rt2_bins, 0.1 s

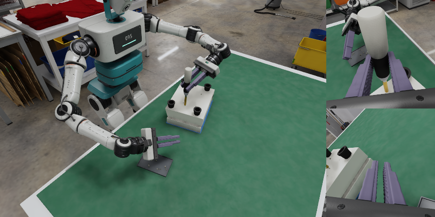R 617 -209 115, 39 85 -35, 52 -52 -68, 11. L 525 -9 253, -25 -85 -46, -96 29 -1, 29. Base. Camera 916 -694 840, -45 58 -68, 79 61 0

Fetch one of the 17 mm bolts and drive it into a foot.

0 127 123 127 126 152 120 233 120 137 127 129 128 120 255 128 128 128
